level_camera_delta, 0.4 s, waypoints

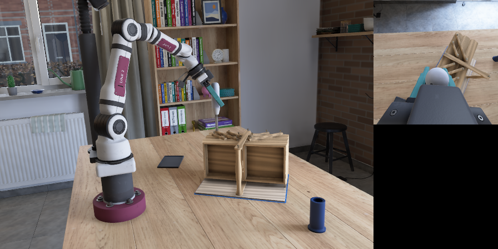R 118 231 1294, 55 83 5, 9 0 -100, 34. Camera 523, -1 23 97, 100 6 0

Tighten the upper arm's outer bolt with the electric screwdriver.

R500506500500501501467
